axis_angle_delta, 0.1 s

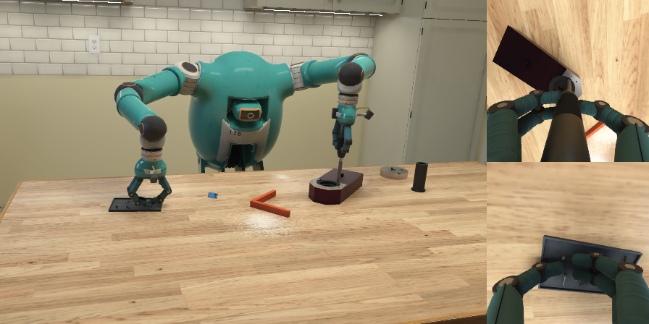R 586 -416 11, -12 -6 -99, 9 -99 5, 11, tips 0 -14 129, 12 14 131, -12 13 131. L 627 168 164, -4 -1 -100, 98 -22 -3, 20, tips 0 21 129, 12 -17 131, -12 -16 130. Base. Camera 1914 -505 527, -92 26 -28, 26 97 4

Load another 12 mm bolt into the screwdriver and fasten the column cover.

right position: 0.0 0.0 0.0; thumb: 0.0 0.0 0.0; index: 0.0 0.0 0.0; middle: 0.0 -0.1 0.0
left position: -0.1 0.0 -0.2; gripper: 0.5; thumb: 0.0 -1.3 -0.6; index: 0.0 1.3 -0.7; middle: 0.0 1.2 -0.6
base: 0.0 0.0 0.0
